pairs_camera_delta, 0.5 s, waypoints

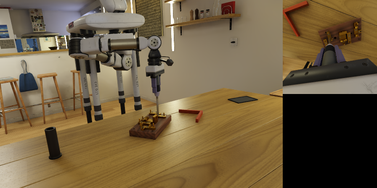R 74 -22 993, 7 97 24, -48 24 -84, 31. Base. Camera 399, -7 -97 -24

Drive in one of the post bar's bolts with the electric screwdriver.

position x=-6 y=-27 z=+25 rotation rx=+0.2 ry=-0.1 rz=+0.2 grip=-31 | base forward=+0 left=+0 turn_left=+0.0
